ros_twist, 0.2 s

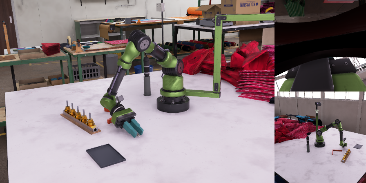R 381 -49 18, 42 80 -42, -89 46 0, 24. Camera 1451 399 540, -89 -36 -29, -37 93 -4

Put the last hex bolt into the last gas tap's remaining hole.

twist: {linear: {x: 0.000, y: 0.000, z: 0.000}, angular: {x: 0.00, y: 0.00, z: 0.00}}
gripper: {position: 0.024}
